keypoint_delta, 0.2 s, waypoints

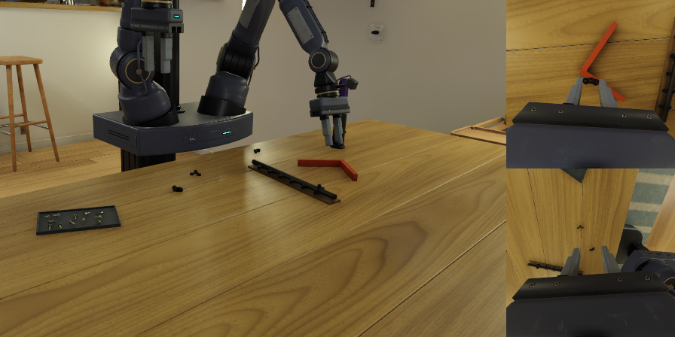R -203 116 1077, 0 100 0, -83 0 56, 38. L 242 325 1324, 18 94 -27, -81 -2 -59, 29. Base. Camera 397, 1 30 95, 100 -5 0

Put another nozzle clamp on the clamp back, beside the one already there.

R500500500 L461506471523487479516487474 B500500500
